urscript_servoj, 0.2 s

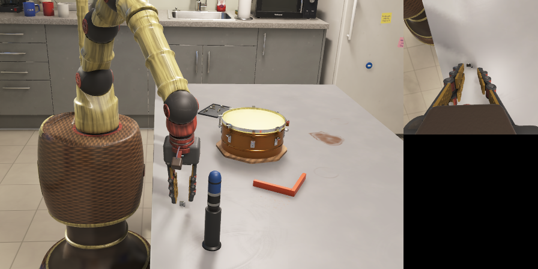R joints 63 25 23 82 8 59 -149, 326 -516 49, 4 19 -98, 99 -16 1, 32. Torso joints 64. Base. Camera 264 -1623 694, 9 92 -39, 100 -8 3
servoj([1.1030, 0.4360, 0.3964, 1.4326, 0.1350, 1.0372, -2.5948])
rq_move(193)
set_torso([0.064])
set_base([0.000, 0.000, 0.0000])

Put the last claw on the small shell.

servoj([1.1070, 0.4399, 0.4015, 1.4341, 0.1333, 1.0257, -2.5972])
set_base([0.000, 0.000, -0.0001])
